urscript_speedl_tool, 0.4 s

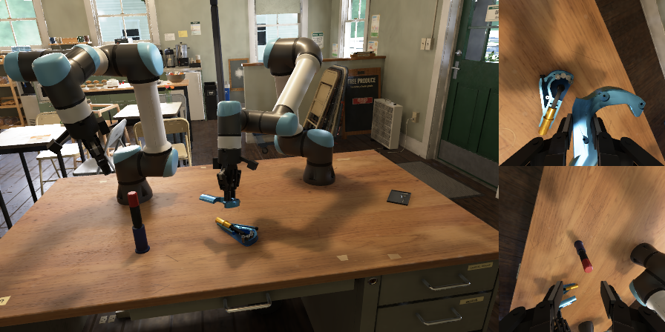R -418 318 877, 11 95 29, -54 -18 82, 54. L -84 487 995, -4 96 -29, -38 -28 -88, 27. Camera 659, -2 37 93, 100 4 0

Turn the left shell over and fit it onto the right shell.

speedl(in_tool([0.054, 0.004, 0.010, 0.36, 0.47, 0.01]), a=5) # right
rq_move(94) # right
speedl(in_tool([0.045, -0.067, 0.152, 0.56, -0.14, -0.14]), a=5) # left
rq_move(255) # left
